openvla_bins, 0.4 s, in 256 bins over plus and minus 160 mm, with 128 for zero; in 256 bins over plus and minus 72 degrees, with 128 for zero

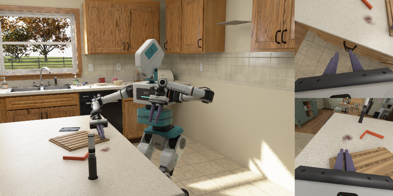R -311 271 1822, 33 57 -75, -93 7 -36, 6. L 39 149 1710, -25 95 -18, -79 -9 61, 40. Base. Camera 594, -1 -99 -16

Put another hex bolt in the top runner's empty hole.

128 129 130 116 129 123 0 128 128 128 128 128 128 79 128 128 128
